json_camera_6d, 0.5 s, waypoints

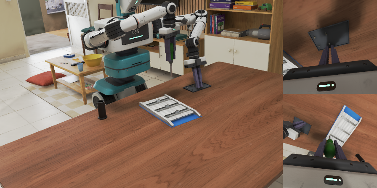R 156 -192 1632, 8 92 38, -61 35 -71, 35. L 349 -51 1855, 20 98 10, 91 -22 36, 10. Base. Camera 722, -7 -92 -39
{"right": {"position": [0.156, -0.192, 1.632], "rotation": [0.786, 0.179, -0.592, -0.614, 0.346, -0.710], "gripper": 0.035}, "left": {"position": [0.349, -0.051, 1.855], "rotation": [-0.374, -0.023, 0.927, 0.907, -0.220, 0.360], "gripper": 0.010}, "base": [0.000, 0.000, 0.000]}

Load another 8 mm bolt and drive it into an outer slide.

{"right": {"position": [0.156, -0.194, 1.632], "rotation": [0.784, 0.175, -0.595, -0.615, 0.346, -0.708], "gripper": 0.000}, "left": {"position": [0.349, -0.046, 1.858], "rotation": [-0.370, -0.021, 0.929, 0.908, -0.219, 0.357], "gripper": 0.010}, "base": [0.000, 0.000, 0.000]}
